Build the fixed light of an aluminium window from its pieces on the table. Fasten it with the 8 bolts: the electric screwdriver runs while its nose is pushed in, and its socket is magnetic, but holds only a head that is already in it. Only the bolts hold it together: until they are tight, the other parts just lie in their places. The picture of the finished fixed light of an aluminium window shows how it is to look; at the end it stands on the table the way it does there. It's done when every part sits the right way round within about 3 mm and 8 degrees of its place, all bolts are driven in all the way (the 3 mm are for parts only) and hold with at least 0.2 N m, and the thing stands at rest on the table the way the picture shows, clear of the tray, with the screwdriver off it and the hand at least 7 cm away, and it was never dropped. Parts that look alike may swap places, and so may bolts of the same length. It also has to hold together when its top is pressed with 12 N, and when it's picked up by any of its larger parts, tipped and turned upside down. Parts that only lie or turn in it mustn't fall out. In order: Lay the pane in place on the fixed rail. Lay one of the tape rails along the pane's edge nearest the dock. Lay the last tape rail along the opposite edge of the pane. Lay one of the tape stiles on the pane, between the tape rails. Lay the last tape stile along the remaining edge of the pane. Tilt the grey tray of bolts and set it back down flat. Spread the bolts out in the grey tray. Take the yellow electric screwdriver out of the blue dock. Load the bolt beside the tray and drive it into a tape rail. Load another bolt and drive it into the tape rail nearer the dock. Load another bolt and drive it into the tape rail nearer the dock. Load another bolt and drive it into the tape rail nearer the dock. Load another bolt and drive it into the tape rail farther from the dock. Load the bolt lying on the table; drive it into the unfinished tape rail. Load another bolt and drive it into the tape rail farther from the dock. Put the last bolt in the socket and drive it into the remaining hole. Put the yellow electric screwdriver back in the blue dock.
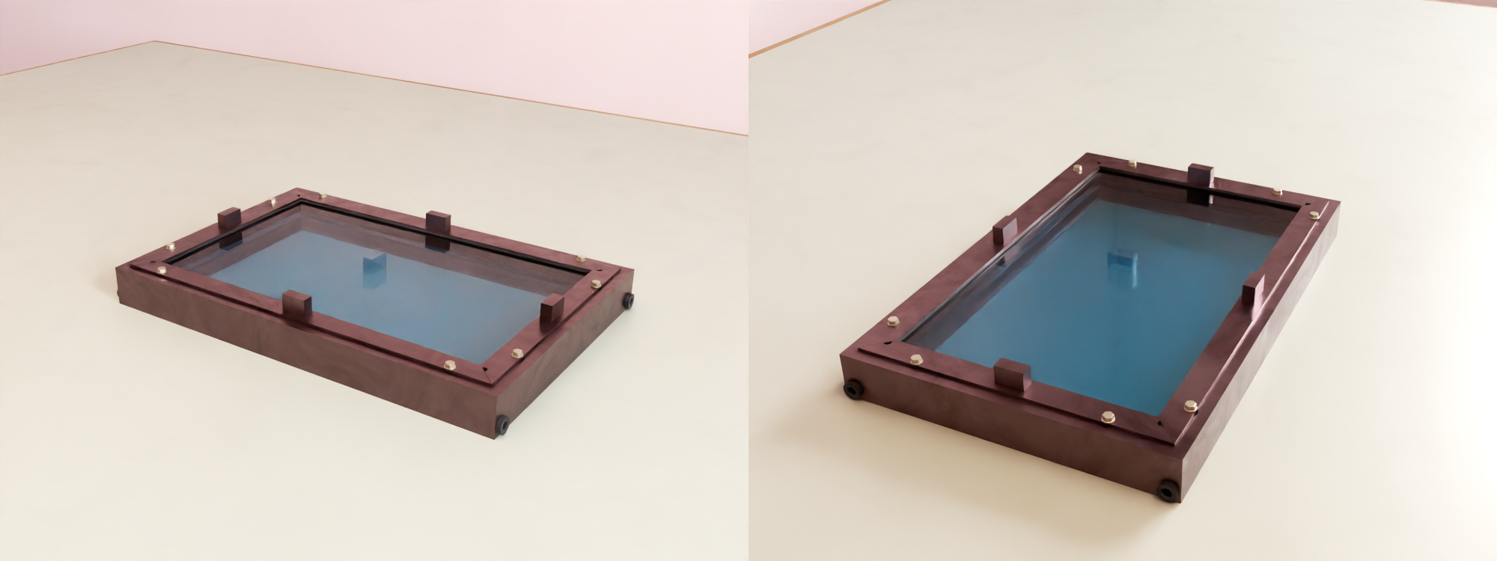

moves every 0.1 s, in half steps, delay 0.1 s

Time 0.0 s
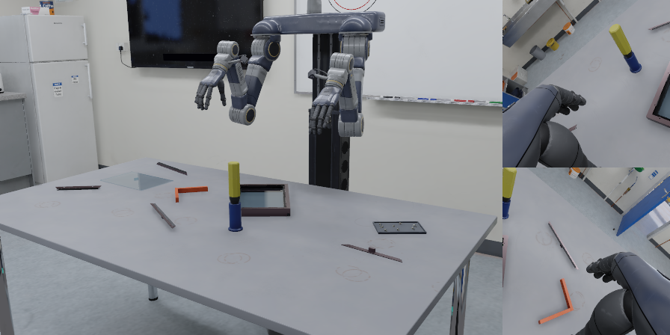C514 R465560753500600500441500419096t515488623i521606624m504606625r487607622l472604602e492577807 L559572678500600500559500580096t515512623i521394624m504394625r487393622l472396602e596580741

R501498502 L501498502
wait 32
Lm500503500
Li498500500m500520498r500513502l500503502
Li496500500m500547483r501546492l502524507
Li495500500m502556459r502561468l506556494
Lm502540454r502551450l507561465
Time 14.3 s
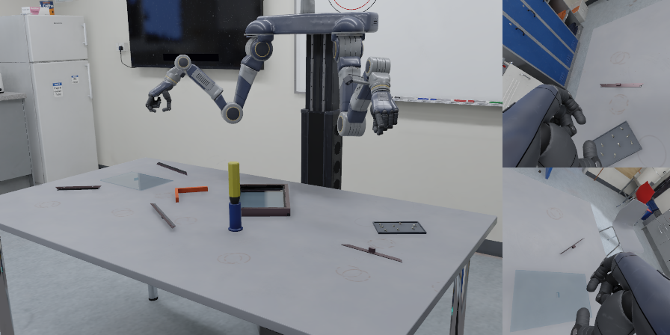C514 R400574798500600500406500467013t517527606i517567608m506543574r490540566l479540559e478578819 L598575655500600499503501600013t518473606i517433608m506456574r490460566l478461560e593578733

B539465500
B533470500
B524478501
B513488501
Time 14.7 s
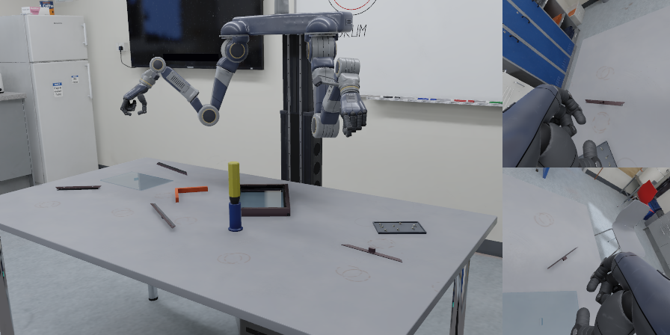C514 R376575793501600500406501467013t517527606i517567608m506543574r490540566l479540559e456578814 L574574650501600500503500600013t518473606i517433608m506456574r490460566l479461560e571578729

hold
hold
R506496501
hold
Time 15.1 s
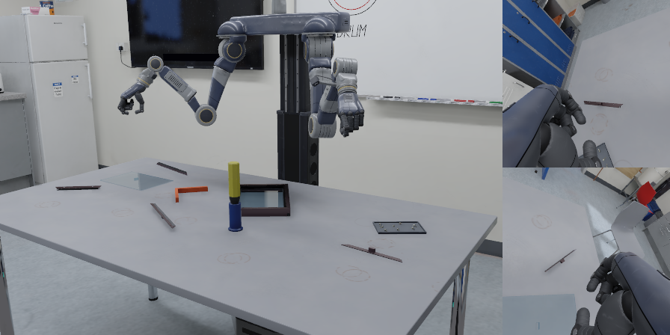C514 R376574793500600500406500467013t517527606i517567608m506543574r490540566l479540559e451578813 L574575650500600499502501600013t518473606i517433608m506456574r490460566l479461560e567578728

hold
hold
hold
hold
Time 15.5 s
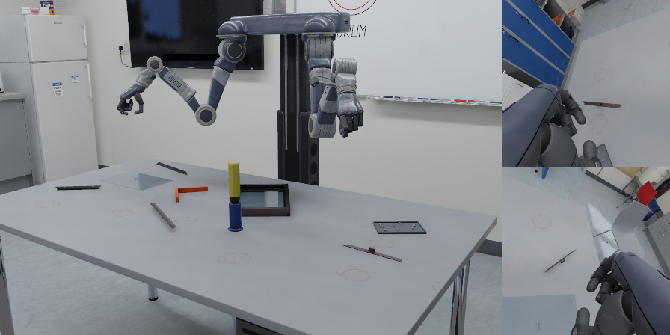C514 R375575793500600500406500467013t517527606i517567608m506543574r490540566l479540559e451578813 L573575649501600500503500600013t518473606i517433608m506456574r490460566l479461560e567578728

hold
hold
hold
hold
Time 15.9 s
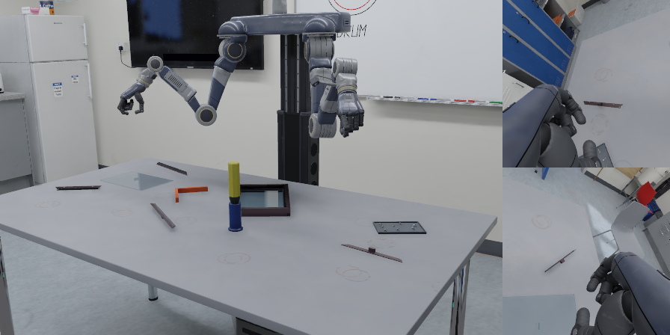C514 R375574793500600500406500467013t517527606i517567608m506543574r490540566l479540559e451578813 L573575649500600500503500600013t518473606i517433608m506456574r490460566l479461560e567578728

R501510504500506500500
R504524507500514500500
R505544512500524503500
R506564516501534504500
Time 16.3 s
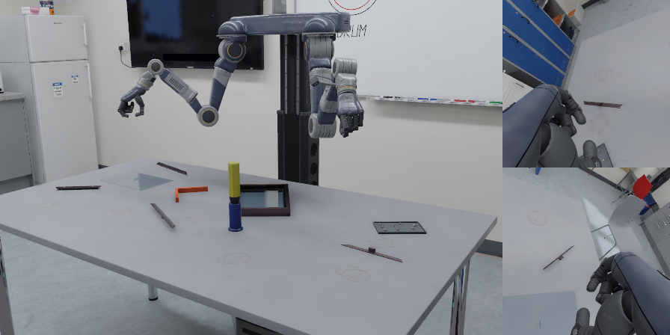C514 R375578793500600500403500474013t517527606i517567608m506543574r490540566l479540559e453579813 L573575649500600500503500600013t518473606i517433608m506456574r490460566l479461560e567578728

R507582520500542503500
R507590520500546503500
R508594522501548504500
R506594523501550504500
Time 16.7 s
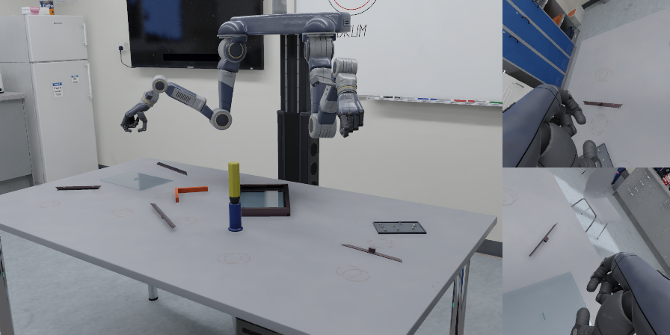C514 R376596798498600500400498506013t517527606i517567608m506543574r490540566l479540559e467583815 L573575649500600500503500600013t518473606i517433608m506456574r490460566l478461560e567578728

R506594523501550504500
R507594520501550504500
R505588519500546503500
R503578519500542503500
